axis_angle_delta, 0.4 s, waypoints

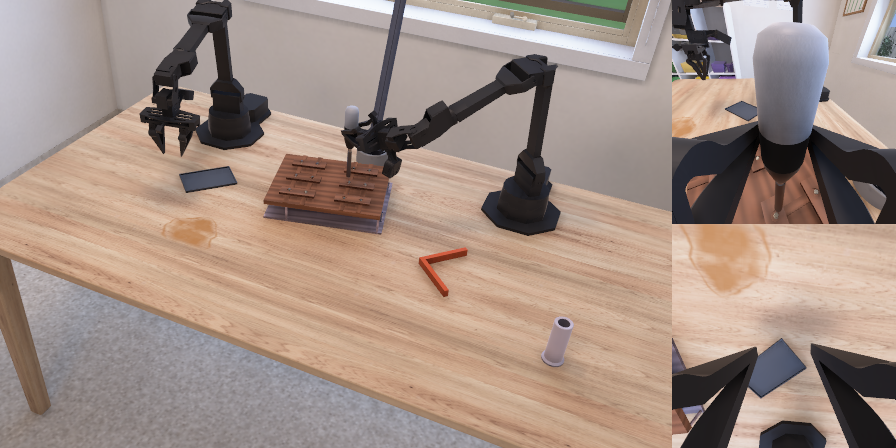R 448 -395 156, 0 0 -100, 19 -98 0, 48. L 237 14 219, -21 -94 -27, -98 22 -1, 36. Camera 1721 614 1085, -74 -31 -59, -42 91 4

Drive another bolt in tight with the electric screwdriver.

right position: -0.1 0.0 0.0; rotation: -0.79 0.58 0.19 0.2; gripper: 4.8
left position: -0.1 0.2 -0.5; rotation: -0.84 -0.54 0.02 0.3; gripper: 2.7
